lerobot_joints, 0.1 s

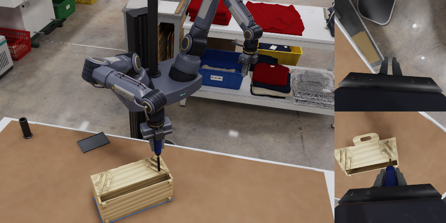R joints 40 52 63 68 -60 90 31, 559 -329 302, -1 6 -100, 24 97 6, 30. L joints -8 3 -23 116 -21 58 11, 345 330 312, 0 -1 -100, -26 97 -1, 11. Torso joints 593. Base. Camera 1339 -799 1186, -66 43 -62, 54 84 2
{"right_j1.pos": 40.2, "right_j2.pos": 51.5, "right_j3.pos": 63.5, "right_j4.pos": 68.2, "right_j5.pos": -60.4, "right_j6.pos": 90.1, "right_j7.pos": 30.9, "right_grip.pos": 27, "left_j1.pos": -7.9, "left_j2.pos": 3.1, "left_j3.pos": -22.8, "left_j4.pos": 116.1, "left_j5.pos": -21.2, "left_j6.pos": 57.7, "left_j7.pos": 11.3, "left_grip.pos": 10, "t1.pos": 592.9, "forward.pos": 0.0, "left.pos": 0.0, "turn_left.pos": 0.0}

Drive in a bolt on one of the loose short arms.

{"right_j1.pos": 38.7, "right_j2.pos": 50.6, "right_j3.pos": 62.3, "right_j4.pos": 70.1, "right_j5.pos": -61.9, "right_j6.pos": 89.6, "right_j7.pos": 33.3, "right_grip.pos": 0, "left_j1.pos": -7.9, "left_j2.pos": 3.0, "left_j3.pos": -22.8, "left_j4.pos": 116.1, "left_j5.pos": -21.2, "left_j6.pos": 57.7, "left_j7.pos": 11.2, "left_grip.pos": 10, "t1.pos": 592.9, "forward.pos": 0.0, "left.pos": 0.0, "turn_left.pos": 0.0}
